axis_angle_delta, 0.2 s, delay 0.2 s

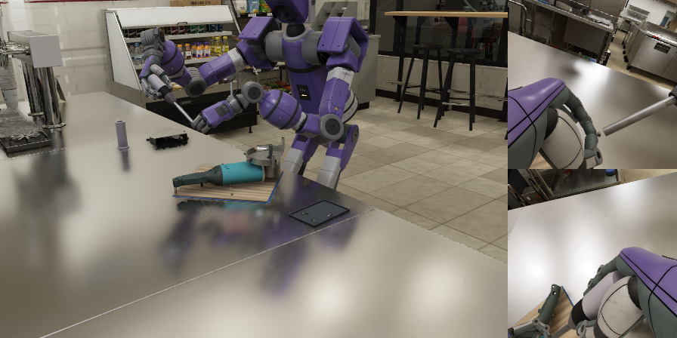R 593 -200 281, -8 78 -63, 84 -28 -45, 29, tips 15 23 124, 23 67 125, 6 68 125, -10 43 55. L 574 -74 169, 11 -77 -63, -99 -15 1, 0, tips 18 -40 106, 19 -52 108, 7 -45 63, -10 -43 56. Base. Camera 1621 1036 572, -72 -60 -34, -63 78 -2

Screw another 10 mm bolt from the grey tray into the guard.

right position: -0.2 0.4 0.3; gripper: 1.4; thumb: 0.4 3.0 -1.0; index: -0.2 -1.5 -0.5; middle: -0.1 -1.4 -0.5
left position: 0.0 0.0 0.0; thumb: 0.1 -1.0 -0.4; index: 0.3 1.3 -1.1; middle: 0.0 0.0 0.0; ring: 0.0 0.0 0.0
base: 0.0 0.0 0.0
